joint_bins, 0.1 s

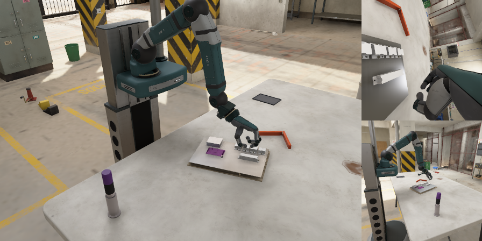R joints -12 49 120 -38 -45, 590 96 111, 40 -35 -85, 69 72 3, 4, tips 18 33 106, 18 60 108, 7 44 74. Torso joints 716. Base. Camera 1188 -785 815, -66 58 -48, 67 74 -4

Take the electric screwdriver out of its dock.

135 124 134 125 116 10 128 128 128 128 128 128 128 128 128 128 128 128 128
